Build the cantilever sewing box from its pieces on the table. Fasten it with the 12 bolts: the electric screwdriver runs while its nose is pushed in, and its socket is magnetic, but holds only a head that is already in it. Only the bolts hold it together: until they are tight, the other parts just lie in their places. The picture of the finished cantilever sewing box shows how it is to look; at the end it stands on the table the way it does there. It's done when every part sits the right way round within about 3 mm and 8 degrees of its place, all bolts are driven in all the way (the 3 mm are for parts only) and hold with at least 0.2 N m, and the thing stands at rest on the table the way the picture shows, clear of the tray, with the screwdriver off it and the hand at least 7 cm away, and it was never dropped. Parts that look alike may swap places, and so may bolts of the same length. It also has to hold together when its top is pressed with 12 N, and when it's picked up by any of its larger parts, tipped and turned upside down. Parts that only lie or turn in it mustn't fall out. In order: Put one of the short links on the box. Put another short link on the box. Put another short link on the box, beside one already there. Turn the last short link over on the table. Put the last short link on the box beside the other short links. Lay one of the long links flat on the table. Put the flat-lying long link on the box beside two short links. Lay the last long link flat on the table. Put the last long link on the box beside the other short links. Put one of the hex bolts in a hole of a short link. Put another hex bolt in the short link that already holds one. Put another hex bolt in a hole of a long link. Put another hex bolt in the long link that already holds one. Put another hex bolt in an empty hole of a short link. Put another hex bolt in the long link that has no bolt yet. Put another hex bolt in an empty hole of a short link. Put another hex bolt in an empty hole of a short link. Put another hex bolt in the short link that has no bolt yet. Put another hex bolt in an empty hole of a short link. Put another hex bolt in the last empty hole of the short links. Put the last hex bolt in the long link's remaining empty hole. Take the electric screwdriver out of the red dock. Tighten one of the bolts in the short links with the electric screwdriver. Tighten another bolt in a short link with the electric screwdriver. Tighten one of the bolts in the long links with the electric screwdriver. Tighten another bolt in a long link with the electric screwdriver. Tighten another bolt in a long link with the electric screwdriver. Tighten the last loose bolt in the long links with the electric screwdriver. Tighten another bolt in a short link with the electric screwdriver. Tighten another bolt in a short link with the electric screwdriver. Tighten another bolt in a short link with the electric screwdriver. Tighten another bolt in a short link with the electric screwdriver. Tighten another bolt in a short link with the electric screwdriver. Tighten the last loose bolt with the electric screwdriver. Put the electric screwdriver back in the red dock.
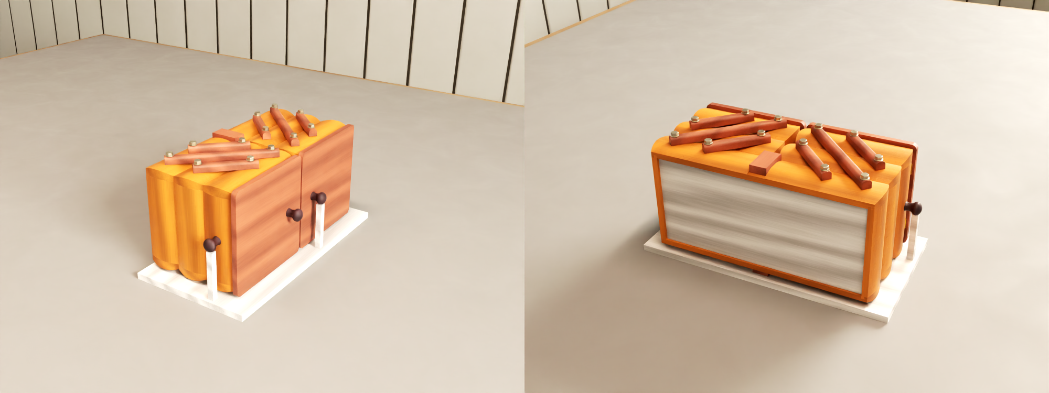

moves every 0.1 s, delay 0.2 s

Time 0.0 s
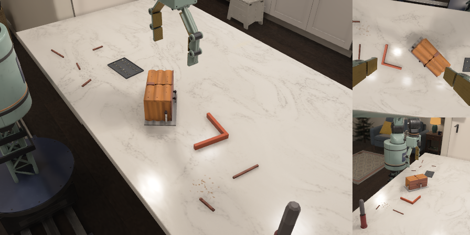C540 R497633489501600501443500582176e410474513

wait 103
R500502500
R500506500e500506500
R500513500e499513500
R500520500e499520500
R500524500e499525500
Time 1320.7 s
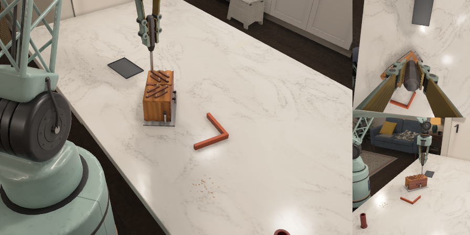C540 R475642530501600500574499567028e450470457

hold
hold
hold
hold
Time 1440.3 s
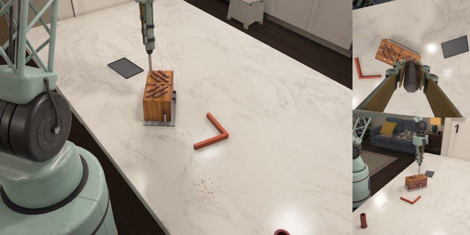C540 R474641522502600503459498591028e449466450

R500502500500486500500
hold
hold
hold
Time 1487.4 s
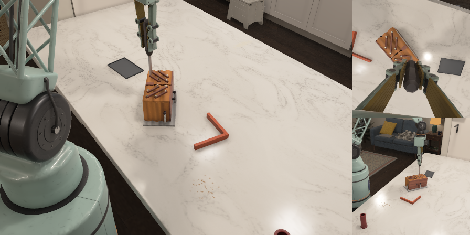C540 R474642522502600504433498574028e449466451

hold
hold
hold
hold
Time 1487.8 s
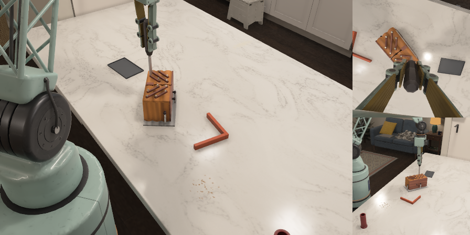C540 R474642522502600504433498574028e449466451

hold
hold
hold
hold
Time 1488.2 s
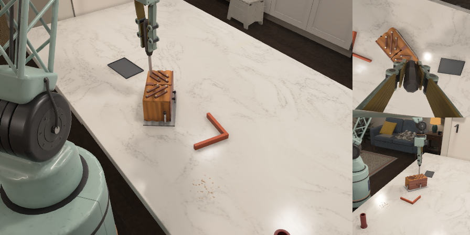C540 R474643522502600504433498574028e449466451

hold
hold
hold
hold
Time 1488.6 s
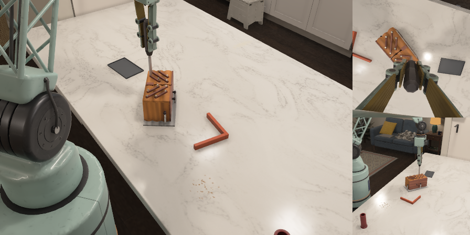C540 R474643522502600504433498574028e449466451

hold
hold
hold
hold
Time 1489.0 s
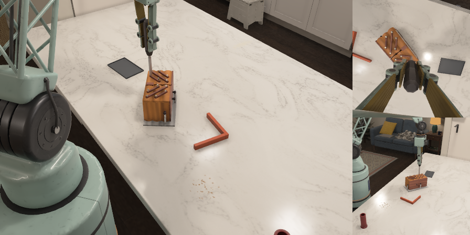C540 R474643522502600504433498574028e449466451

hold
hold
hold
hold
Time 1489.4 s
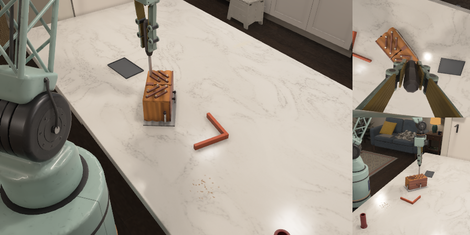C540 R474643522502600504433498574028e449466451

hold
hold
hold
hold
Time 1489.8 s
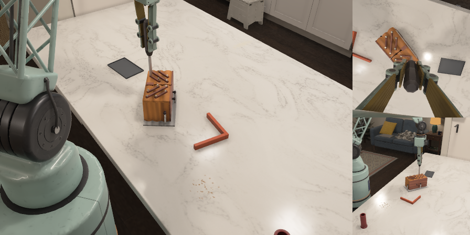C540 R474643522502600504433498574028e449466451

hold
hold
hold
hold
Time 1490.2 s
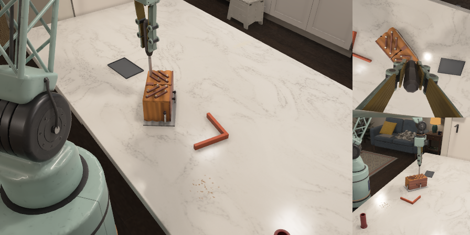C540 R474643522502600504433498574028e449466451

hold
hold
hold
hold
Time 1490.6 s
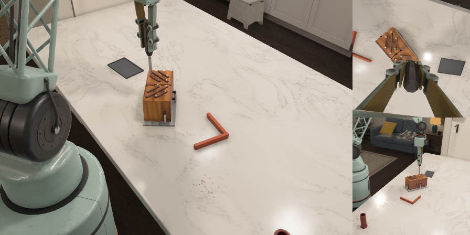C540 R474643522502600504433498574028e449466451

hold
hold
hold
hold
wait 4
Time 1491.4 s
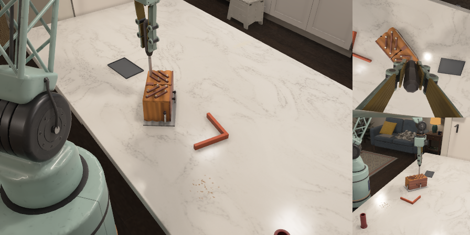C540 R474643522502600504433498574028e449466451

hold
hold
hold
hold
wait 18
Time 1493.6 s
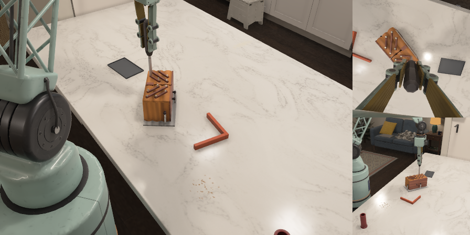C540 R474643522502600504433498574028e449466451

hold
hold
hold
hold
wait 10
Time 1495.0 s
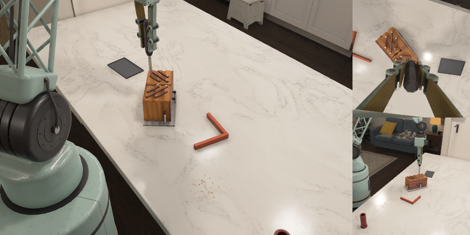C540 R474643522502600504433498574028e449466451

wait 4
R500503499
hold
hold
R500503500
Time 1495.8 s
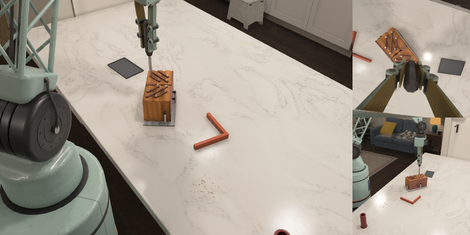C540 R474643522502600504433498574028e449466451

hold
hold
hold
hold
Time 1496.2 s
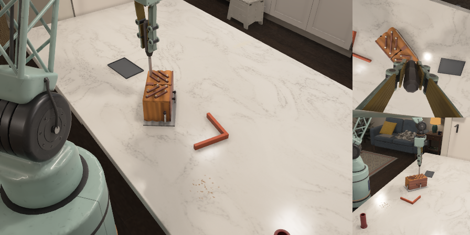C540 R474643522502600504432498574028e449467451

R500503500
hold
hold
hold
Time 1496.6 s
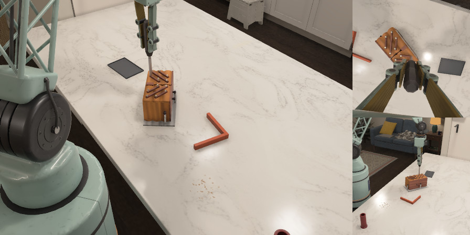C540 R474643522502600504433498574028e449467452

hold
hold
hold
hold
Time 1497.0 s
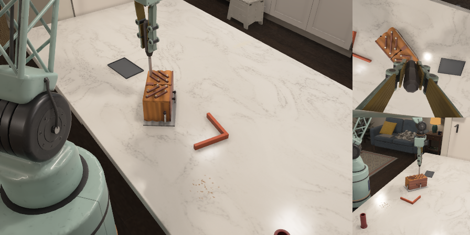C540 R474643522502600504433498574028e449467451

hold
hold
hold
hold
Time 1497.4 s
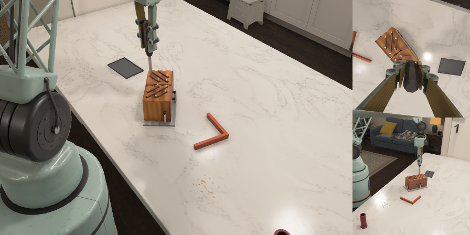C540 R474643522502600504433498574028e449467451

hold
hold
hold
hold
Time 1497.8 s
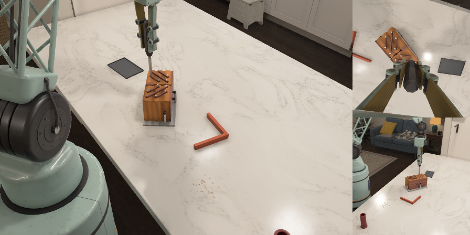C540 R474643522502600504433498574028e449467451

hold
hold
hold
hold
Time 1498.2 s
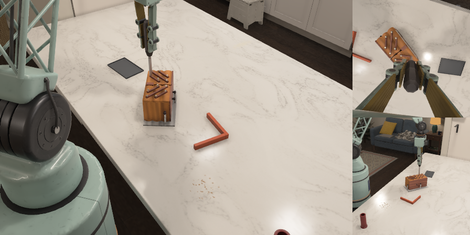C540 R474643522502600504433498574028e449467451

hold
hold
hold
hold
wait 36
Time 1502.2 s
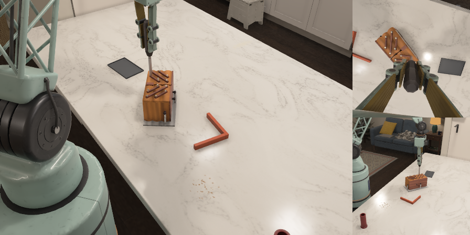C540 R474643522502600504433498574028e449467451

hold
hold
hold
hold
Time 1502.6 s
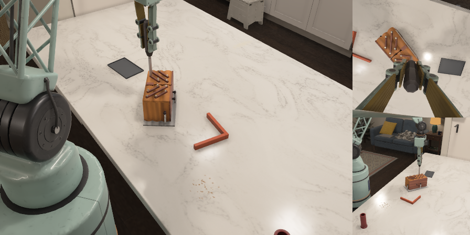C540 R474643522502600504433498574028e449467451

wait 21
R500502500500499500500
R500500499500498500500
R500499499500497500500
R500499499500497500500
R500499500
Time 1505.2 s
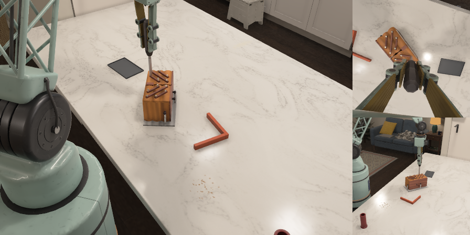C540 R474643522502600504431498572028e449466451

R500499500
R500497500
R500496500
R500495500
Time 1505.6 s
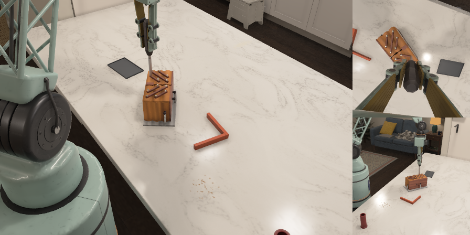C540 R474642522502600504430498571028e449466451

R501496500
hold
R500499500
hold
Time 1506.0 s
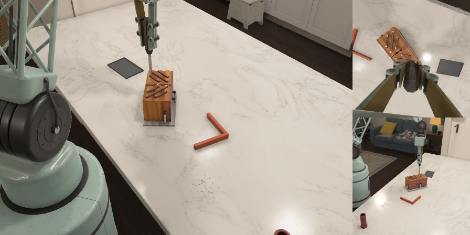C540 R474641522502600504430498571028e449466450

hold
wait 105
R501498499
R502495498
R505494494
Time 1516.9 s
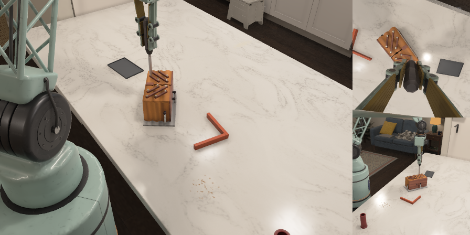C540 R474641522502600504430498571028e449466450

R511496487
R515498483
R514499483
R510499487
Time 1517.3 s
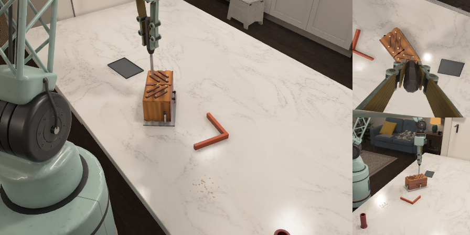C540 R478640518501600504430498571028e450464446

R506500493
hold
R500501500
R500501501
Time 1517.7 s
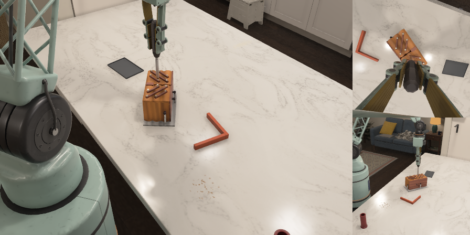C540 R481640514501600505430498571028e452464444

R500501501
R500501500500504500500
R500501500500512500500
R500501500500522500500
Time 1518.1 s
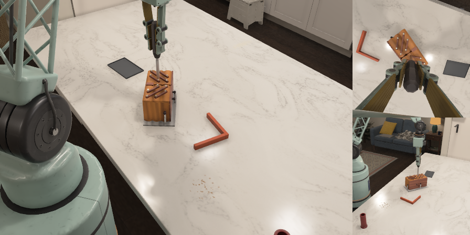C540 R481640514502600504430499571028e452464445

R500501501500531500500
R500501501500536500500
R500500501500538500500
R500500501500539500500
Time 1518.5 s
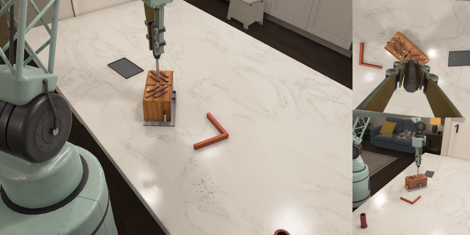C540 R481641514502600503454498589028e452464446

R500501501500540500500
R500501500500539500500
R500501500501539500500
R500501500501539500500
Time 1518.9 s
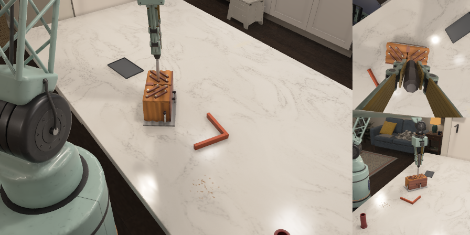C540 R481641514503600501511499599028e452465447

R500501501500535500500
R501501501500528500500
R501501500500517500500
R500501500501507500500
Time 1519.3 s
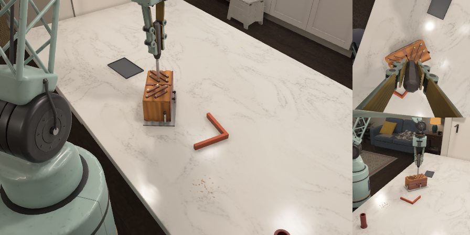C540 R481641514503600499566499575028e452465448

hold
hold
hold
hold
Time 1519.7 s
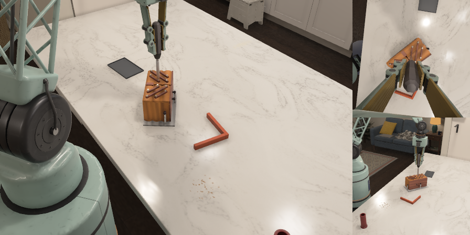C540 R481641514503600499574498567028e452465448

hold
hold
hold
hold
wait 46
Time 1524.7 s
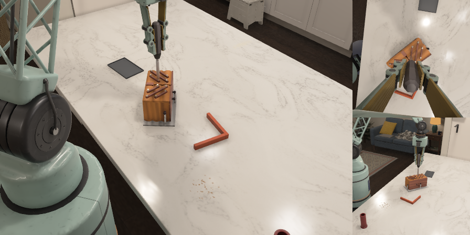C540 R481641514503600499574499567028e452465448

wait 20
R500500500
hold
R500499500500500500500
hold
R500498499
R500499499
hold
R500500500
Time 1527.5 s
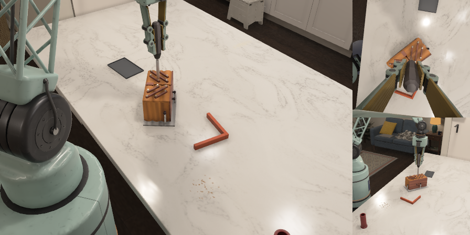C540 R481641514503600499574498567028e452465447

R500500500
hold
R500500500
hold
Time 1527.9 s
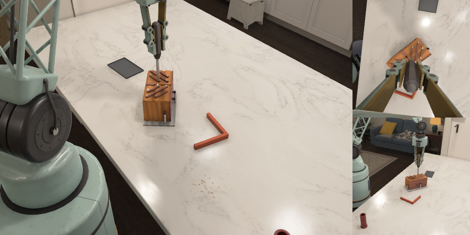C540 R481641514503600499574498567028e452465447

hold
hold
hold
hold
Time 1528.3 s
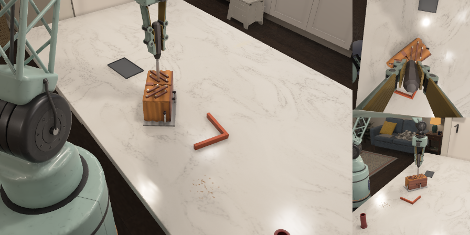C540 R481641514503600499574498567028e452465447

hold
hold
hold
hold
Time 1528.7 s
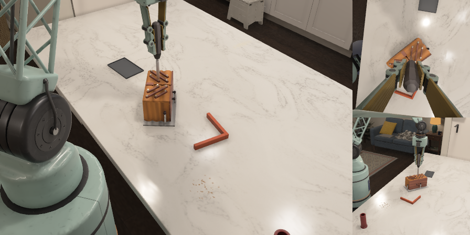C540 R481641514503600499574499567028e452465447

hold
hold
hold
hold
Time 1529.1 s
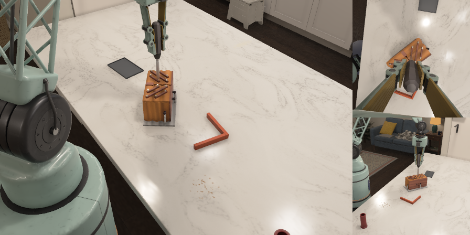C540 R481641514503600499574498567028e452465447

hold
hold
hold
hold
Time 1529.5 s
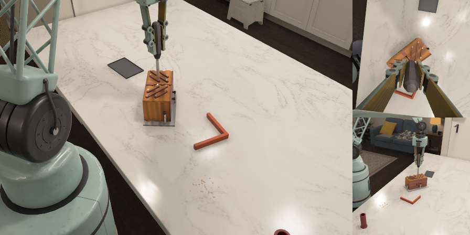C540 R481641514503600499574498567028e452465447

hold
hold
hold
hold
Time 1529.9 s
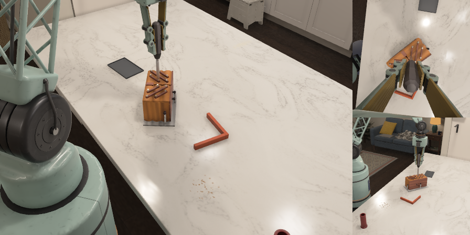C540 R481641514503600499574499567028e452465447

hold
hold
hold
hold
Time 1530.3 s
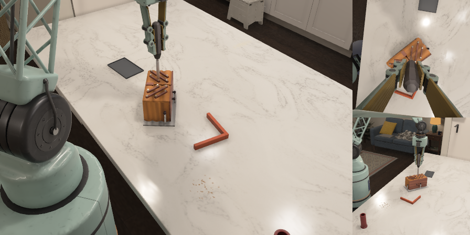C540 R481641514503600499574498567028e452465447

hold
hold
hold
hold
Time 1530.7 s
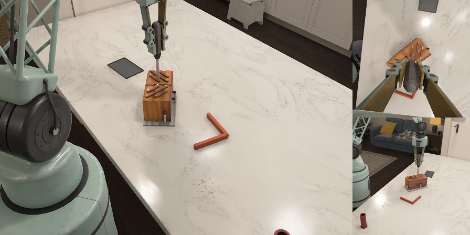C540 R481641514503600499574498567028e452465447

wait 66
R500501500
hold
R500502499
R500503499
R500503499
